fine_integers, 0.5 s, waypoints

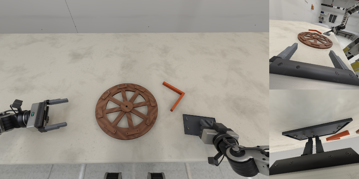R 322 -315 23, 78 -7 -63, 9 100 0, 11. L 355 308 65, 27 -96 -11, -96 -27 0, 109. Base. Head 0 53. Camera 114 0 548, 60 0 -80, 0 -100 0
32200,-31474,2336,1002,22475,-451,1096,35457,30847,6511,15007,-11292,13465,10887,0,0,0,15,9252

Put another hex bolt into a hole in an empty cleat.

32783,-31529,1805,1002,22483,-452,1096,35456,30852,6511,15006,-11292,13465,10887,-12,0,-2,1,9252
